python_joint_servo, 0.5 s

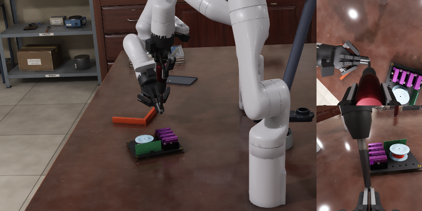R joints -36 65 -44 106 -14 50 120, 393 -155 837, -35 77 -53, 93 34 -12, 1. L joints 65 20 21 98 -19 48 -70, 366 -82 1003, 11 -28 -95, -56 78 -30, 37. Camera 175 1571 1524, 12 -92 -36, -99 -10 -7
right.servo_j([-0.635, 1.133, -0.776, 1.843, -0.238, 0.878, 2.094])
right.gripper.move(0.001)
left.servo_j([1.139, 0.355, 0.365, 1.711, -0.326, 0.833, -1.228])
left.gripper.move(0.037)

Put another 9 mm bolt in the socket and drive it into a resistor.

right.servo_j([-0.669, 1.156, -0.820, 1.859, -0.212, 0.845, 2.183])
right.gripper.move(0.000)
left.servo_j([1.078, 0.352, 0.272, 1.713, -0.269, 0.810, -0.887])
left.gripper.move(0.000)
